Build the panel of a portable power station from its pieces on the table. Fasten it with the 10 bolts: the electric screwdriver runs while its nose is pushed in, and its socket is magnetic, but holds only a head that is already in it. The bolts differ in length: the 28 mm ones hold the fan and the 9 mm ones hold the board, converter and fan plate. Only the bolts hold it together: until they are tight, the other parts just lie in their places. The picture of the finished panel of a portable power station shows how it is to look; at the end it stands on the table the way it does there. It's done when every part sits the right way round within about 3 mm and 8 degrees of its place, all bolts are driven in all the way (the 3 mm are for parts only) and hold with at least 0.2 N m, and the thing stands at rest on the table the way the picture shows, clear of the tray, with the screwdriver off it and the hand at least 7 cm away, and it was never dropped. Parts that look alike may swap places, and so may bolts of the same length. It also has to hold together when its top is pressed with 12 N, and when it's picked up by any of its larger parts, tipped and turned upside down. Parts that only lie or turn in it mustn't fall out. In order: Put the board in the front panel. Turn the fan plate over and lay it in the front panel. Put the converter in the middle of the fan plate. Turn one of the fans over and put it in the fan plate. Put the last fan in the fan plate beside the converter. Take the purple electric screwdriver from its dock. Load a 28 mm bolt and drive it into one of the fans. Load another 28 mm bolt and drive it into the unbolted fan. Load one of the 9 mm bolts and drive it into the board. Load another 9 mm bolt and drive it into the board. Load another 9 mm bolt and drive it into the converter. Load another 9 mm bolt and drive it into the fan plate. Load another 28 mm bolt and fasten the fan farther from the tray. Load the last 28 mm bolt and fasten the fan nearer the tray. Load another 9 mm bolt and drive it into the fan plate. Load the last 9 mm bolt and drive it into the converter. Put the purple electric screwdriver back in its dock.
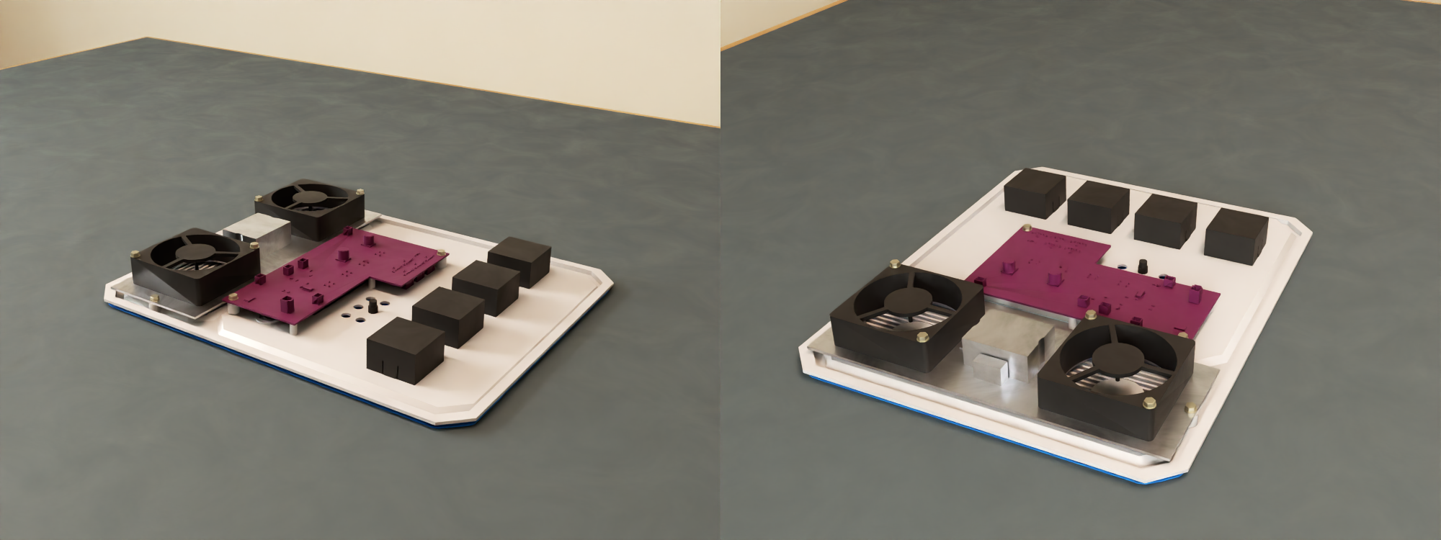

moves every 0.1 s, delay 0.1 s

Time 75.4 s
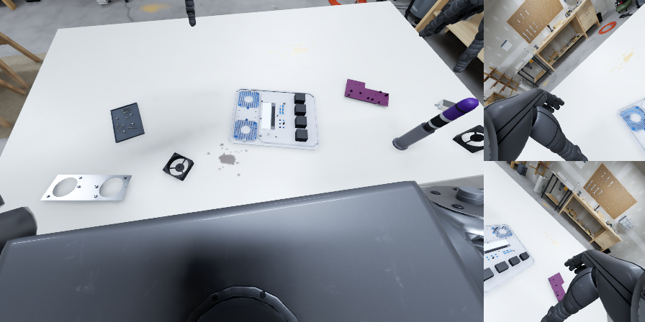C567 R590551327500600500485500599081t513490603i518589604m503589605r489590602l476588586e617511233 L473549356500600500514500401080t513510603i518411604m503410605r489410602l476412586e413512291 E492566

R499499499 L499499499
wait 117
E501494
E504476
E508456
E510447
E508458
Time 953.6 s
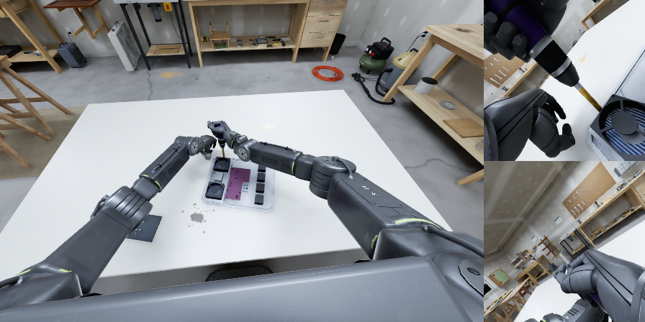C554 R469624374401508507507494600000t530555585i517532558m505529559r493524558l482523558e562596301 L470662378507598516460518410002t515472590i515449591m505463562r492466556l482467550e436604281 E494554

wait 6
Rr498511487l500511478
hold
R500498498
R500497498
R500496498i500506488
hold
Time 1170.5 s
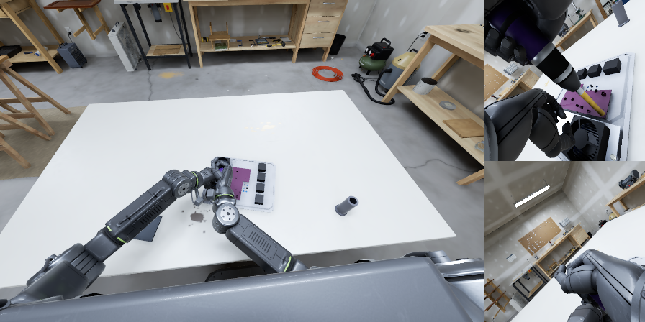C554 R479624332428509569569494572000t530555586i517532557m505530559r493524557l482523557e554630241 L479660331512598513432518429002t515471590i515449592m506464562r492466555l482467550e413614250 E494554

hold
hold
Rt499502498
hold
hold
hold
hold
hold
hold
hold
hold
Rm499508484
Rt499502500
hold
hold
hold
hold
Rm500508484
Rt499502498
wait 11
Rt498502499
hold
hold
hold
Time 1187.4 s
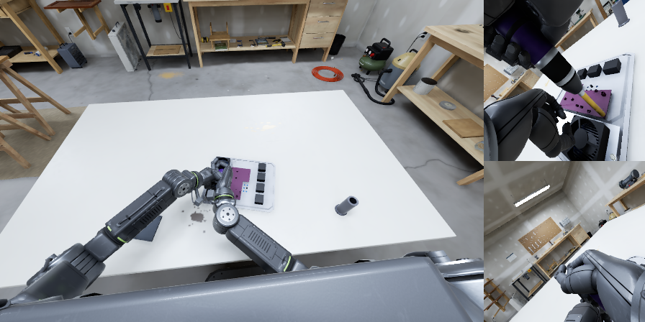C554 R479626332428510569569494572000t530555585i517532557m505530559r493524557l483523557e554630242 L479660331512598513432518429002t515472590i515449592m506464562r492466555l482467550e413614250 E494554

hold
R502503499
Rr498511486
R502502499
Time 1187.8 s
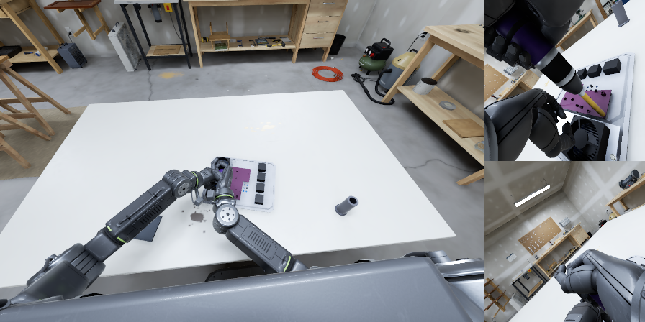C554 R479626332428510569569494572000t530555586i517532557m505530559r493524557l483523557e554630242 L479660331512598513432518429002t515471590i515449592m506464562r492466555l482467550e413614250 E494554

hold
R501502499500501501500
hold
hold
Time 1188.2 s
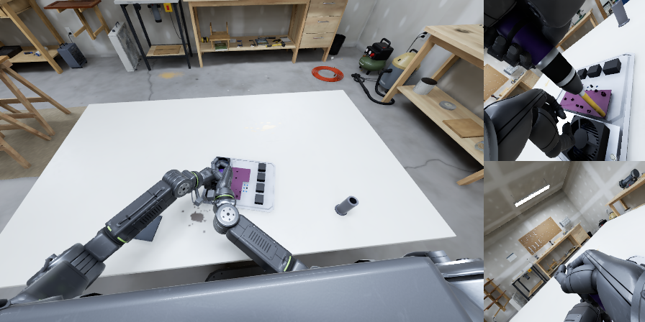C554 R479626332428510569569495572000t530555586i517532557m505530559r492524557l483523557e554630242 L479660331512598513432518429002t515471590i515449592m506464562r492466555l482467550e413614250 E494554

Rt499502498
hold
hold
Rr499511486
hold
R501503499
hold
R501502499
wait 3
Rt498502499
R501503499
hold
R501502499
hold
hold
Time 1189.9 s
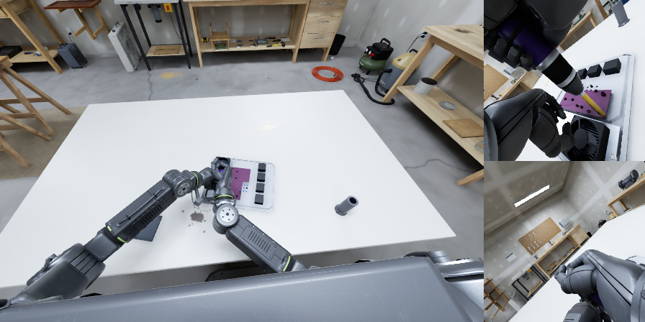C554 R479626332429510569569494572000t529555585i517532557m505530559r493524557l483523557e553630242 L479660331512598513432518429002t515471590i515449592m506464562r492466555l482467550e413614251 E494554

hold
hold
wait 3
Rt499501500l499512481e462494456
hold
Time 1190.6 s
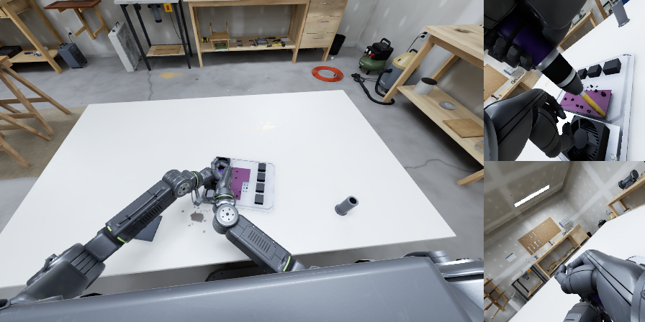C554 R479626332429510569569494572000t529555585i517532557m505530559r493524557l483523557e553630242 L479660331512598513432518429002t515472590i515449592m506464562r492466555l482467550e413614251 E494554

hold
hold
R502503499t499502499i500506489
hold
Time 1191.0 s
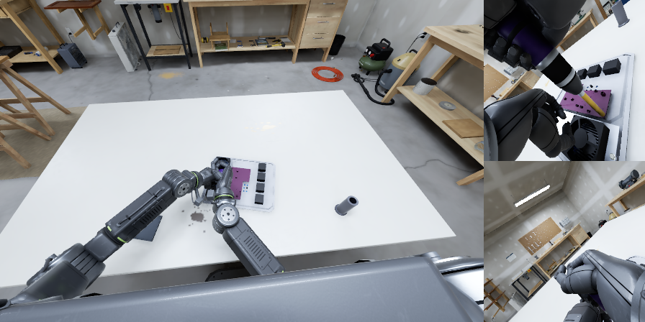C554 R479626333429510569569494572000t530554586i517532557m505530559r493524557l483523557e544628231 L479660331512598513432518429002t515471590i515449592m506464562r492466555l482467550e414614251 E494554

hold
hold
Rl499511481
hold
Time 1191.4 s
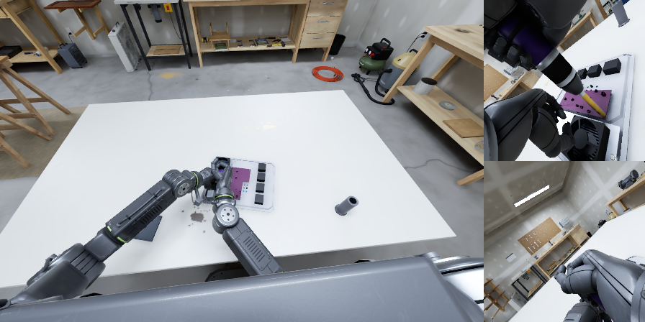C554 R479626332429510569569494572000t530555586i517532557m505530559r493524557l483523557e544628230 L479660331512598513432518429002t515471590i515449592m506464562r492466555l482467550e413614251 E494554

hold
Rt499502498
hold
hold
Rt499502499r498511486
Rl498511482
hold
hold
Rm499508484
hold
hold
hold
Rl499511481
hold
hold
hold
Rm500508484
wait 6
Rt499503499
hold
hold
hold
Rr499511487
hold
hold
hold
hold
Rr499511486
Ri499505488
hold
hold
Rt498502498r498511486
hold
hold
hold
Rt499502499
hold
Rm499508484
hold
hold
hold
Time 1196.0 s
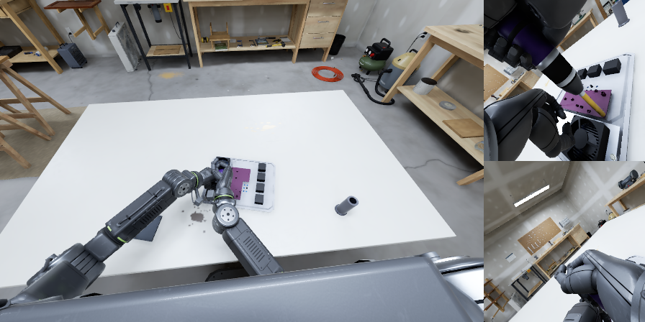C554 R479626332429510570569495572000t530555585i517532557m504530559r493524558l483523557e544628230 L479660331512598513432518429002t515472590i515449592m506464562r492466555l482467550e413614251 E494554

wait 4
R501499499 L498497498t500496501i500505500
R502492499t499502500i500506488e506502505 L490491496500502501500
R501483498e510503509 L478488492499504501500t500496500i501506499
R498471495501499501500m500508484e514504515 L462491487499508502500t500496500i501506499
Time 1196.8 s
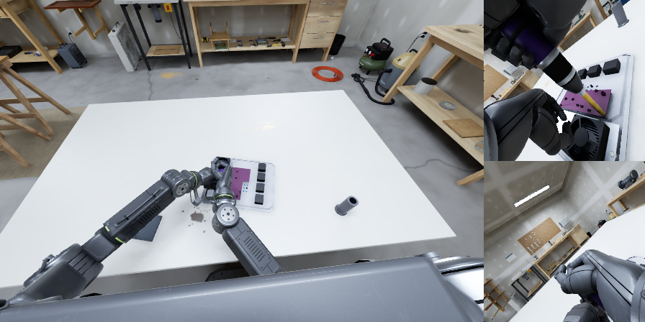C554 R479625332429510570570495572000t530555586i517532557m504530559r493524558l482523557e544628230 L478659331512598513431517430000t515468591i515453592m506464562r492466555l482467550e413614250 E494554

R491464488501496501500e517503519 L450497483498511503500
R480471476501492501500t499502498r499511485e521503523 L440502479498512503500t500497500
R472482467500489501500e519502518 L435504478498513503500t500499499
R470492465500488501500 L432506478498513503500t501492495i502508495m500500498r500500499l500500499
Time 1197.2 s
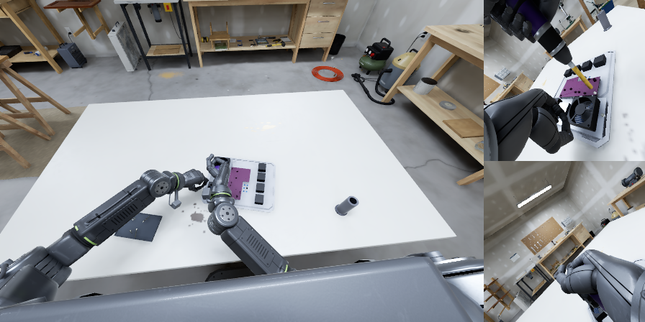C554 R476616328426508567566495575000t530555586i517532557m505530559r493524557l482523557e549629235 L463658325510599510424514437000t515466591i516457592m506464562r492466555l482467550e402606247 E494554

R473497468500489501500 L432506477498513504500t502485490i503514489m500500497r500500497l500500498
R478499474500491501500t499502499 L432506477497513504500t504480485i505519484
R485499481500493500500 L433505477497513504500t504480485m500500497l500500498
R491499488 L433505477497514504500m500500497r500500498l500500498
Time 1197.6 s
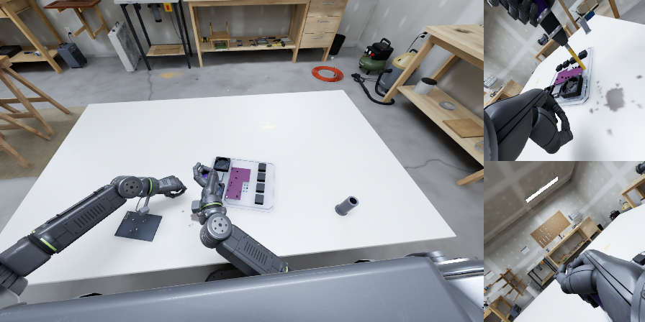C554 R468615319419507558558496581000t530555585i517532557m505530559r493524557l482523557e552630237 L442660318507600506415510448000t515465590i516458591m506464560r492466553l482467548e392596241 E494554

L433504477498514503500t504480485r500500498
L433505477498514504500m500500497r500500498l501499498
L433505478498513504500r500500498l501499498
L435505478498513504500m500500497r500500498
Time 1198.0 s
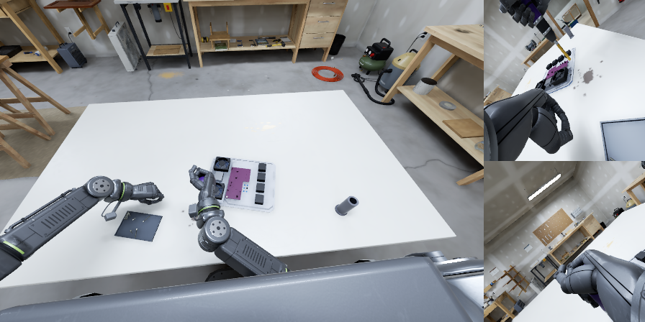C554 R466615317417507556556496583000t530555585i517532557m505530559r493524557l482523557e552630236 L421662311504600503408505461000t515465590i516458591m506463556r492466551l482466546e387590237 E494554

L440507479498512503500r500500498l500500498
L450514483498510503500m500499498r500499498
L463520487498508503500l499500499
L478523492m500499499l500499499
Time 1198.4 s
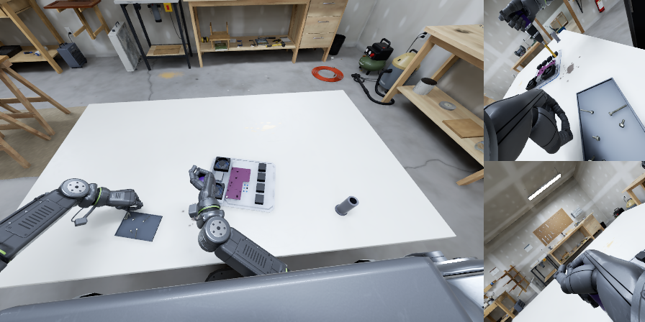C554 R462610320418507557557495582000t530555585i517532557m505530559r493524557l482523557e547624238 L399660309502600501404502473000t515465590i516458591m506463554r492466548l482466544e381583239 E494554

L489520495r500499499
L496513497l500499499
hold
Lr499499499
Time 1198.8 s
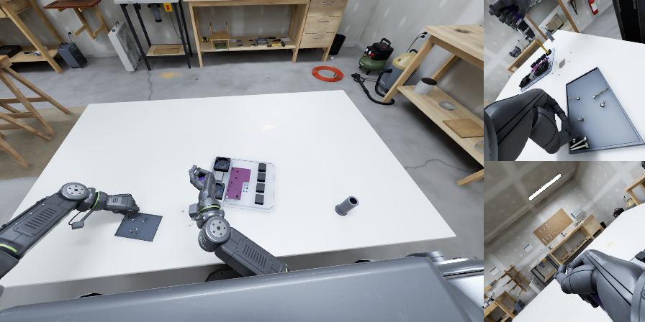C554 R462610320418507557557495582000t530555585i517532557m505530559r493524557l482523557e547624238 L394666307501600500403501476000t515465590i516458591m506462553r492465547l482465543e383586241 E494554

hold
Rt499503499r498511486
hold
hold
hold
hold
hold
Rr499511486
hold
Rt498503498
hold
hold
hold
Rt499502498
hold
hold
Ri500506489
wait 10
Rt499502499
hold
hold
hold
hold
Rt499501500
hold
hold
L501501498
Rt499502499l499511480 L502506497
L502508496
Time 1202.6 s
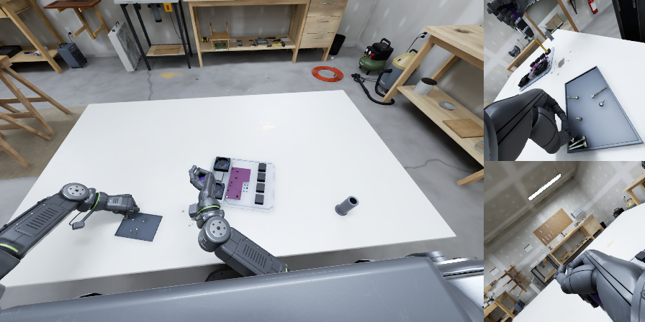C554 R462610320418507557557495582000t530555586i517532557m505530559r493524557l482523557e547624238 L394666307500600500403500476000t515465590i516458591m506462553r491464547l481465542e383586242 E494554

L502509497
L501507498
L501506498
L501504499
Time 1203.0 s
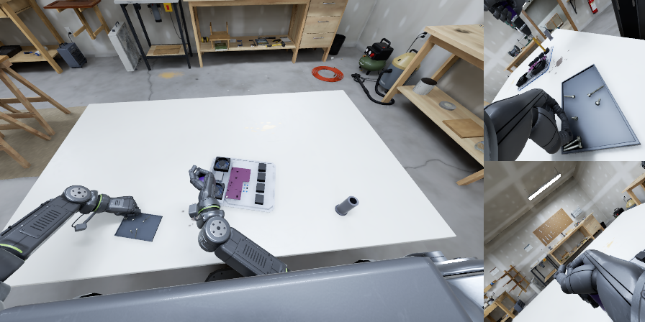C554 R462610320418507557557495582000t530555586i517532557m505530559r493524557l482523557e547624238 L394669307500600500403500476000t515465590i516458591m506462553r491464547l481465542e384588242 E494554

L501503499
L501502499
Rt499502498l499511481 L502501497
hold
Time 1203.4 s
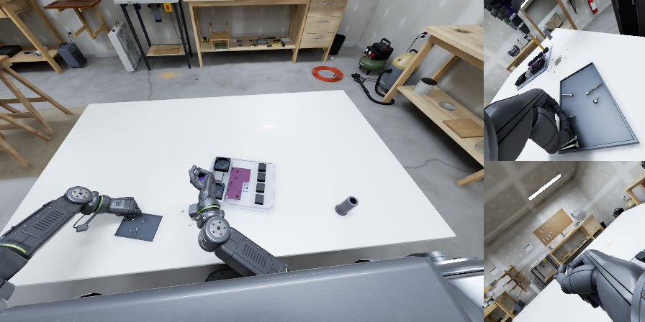C554 R462610320418507557557495582000t530555586i517532557m505530559r493524557l482523557e547624238 L394671307500600500403500476000t515465590i516458591m506462553r491464547l481465542e385589242 E494554

L502500496
Rt499502499 L501500496
L501500496
L502500495
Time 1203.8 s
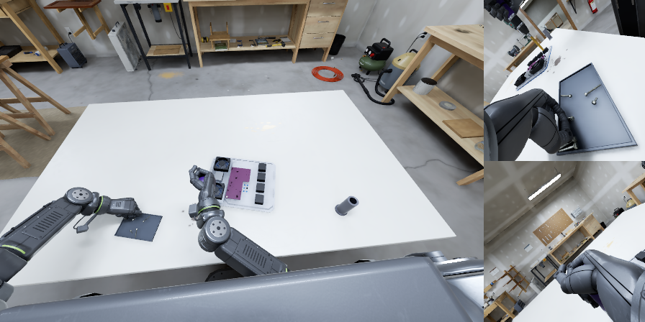C554 R466615317417507556556495583000t530555585i517532557m505530559r493524557l482523557e552630236 L399676302500600500403500475000t515465590i516458591m506462553r491464547l481465542e390594238 E494554

L502500495
L502500494
L502500493
L502500492
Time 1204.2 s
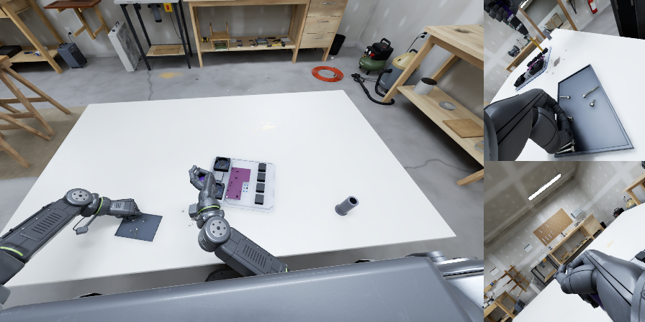C554 R466615317417507556556495583000t530555585i517532557m505530559r493524557l482523557e552630236 L399676301500600500403500475000t515465590i516458591m506462553r491464547l481465542e389593237 E494554

L502500490
L503500489
L503500488
L503500488
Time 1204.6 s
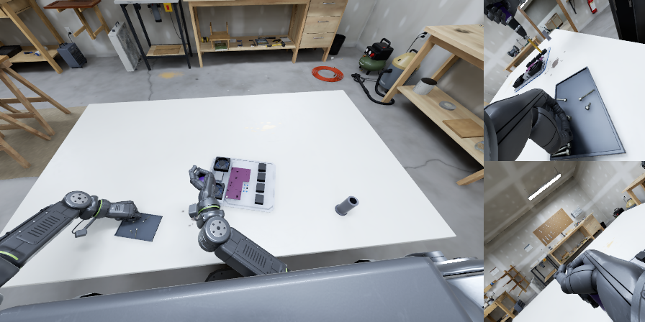C554 R466615317417507556556495583000t530555585i517532557m505530559r493524557l482523557e552630236 L400676299500600500403500475000t515465590i516458591m506462553r491464547l481465542e388592234 E494554

L503500488
L503500488
L503499488
L503499489
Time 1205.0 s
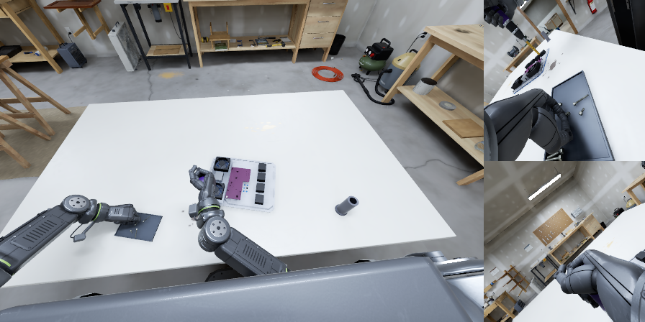C554 R466615317417507556556495583000t530555585i517532557m505530559r493524557l482523557e552630237 L400676295500600500403500475000t515465590i516458591m506462553r491464547l481465542e387591232 E494554

hold
L502496496t503481486i504516486r500500501l500500501
L501490501t502491493i502507493m500501504r500501503l501502502
L500484504t500502499i499495499m500502506r501502507l501503505
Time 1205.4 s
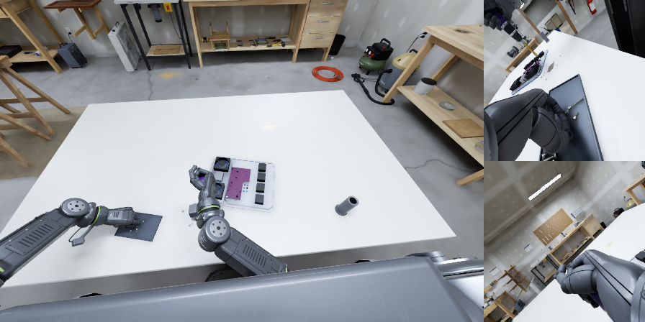C554 R462610320418507557557495582000t530555585i517532557m505530559r493524557l482523557e546624239 L396671297500600500403500476000t515465590i516458591m506462553r491464547l481465542e381585234 E494554

L498481506t500507500i499491500m500501505r500501505l501502506
L498483505e495490503
Lt500505501m500500502r500500502
Rt499503499l499511482 L500494501i500498501l500500501
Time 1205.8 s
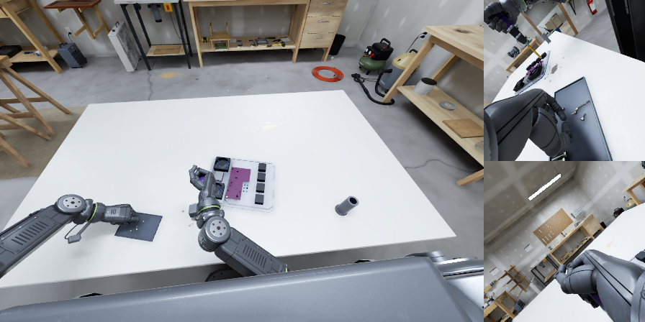C554 R462610320418507557557495582000t530555585i517532557m505530559r493524557l482523557e547624238 L396666298500600500403500476000t515470590i515451591m506464558r491466553l482467548e380582234 E494554

Lm499500504r500500502l500500501
hold
Lr500500501
hold
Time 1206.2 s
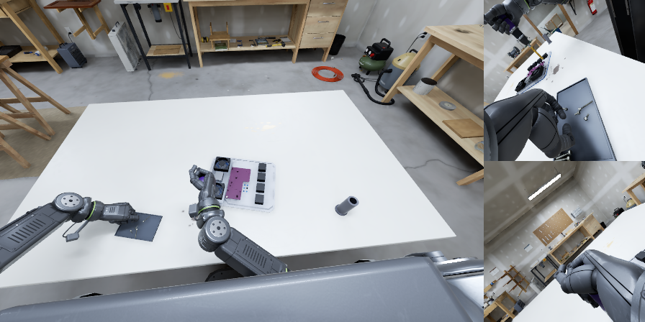C554 R462610320418507557557495582000t530555586i517532557m505530559r493524557l482523557e547624238 L396665299500600500403500476003t515472590i515449592m505464562r491466555l482467550e379581234 E494554

hold
hold
hold
hold
hold
hold
hold
Rt498502499
hold
hold
hold
hold
hold
Rt499502498
hold
hold
hold
hold
hold
hold
hold
hold
hold
hold
hold
Rt499502500
hold
hold
hold
hold
Rt499502498
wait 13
L501497500500501500500
L502491500498502499500
L504484500495503499500
L506484501491505499500
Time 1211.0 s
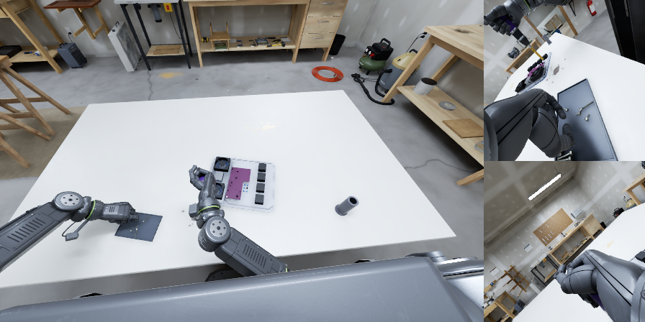C554 R462610320418507557557495582000t530555585i517532557m505530559r493524557l482523557e547624238 L396664299501600499403500477003t515472590i515449592m505464562r492466555l482467550e379581235 E494554

Rm500508485 L509487502488507498500
L510493503486509497500
L510498503486509497500e510512528
L509506502488508498500
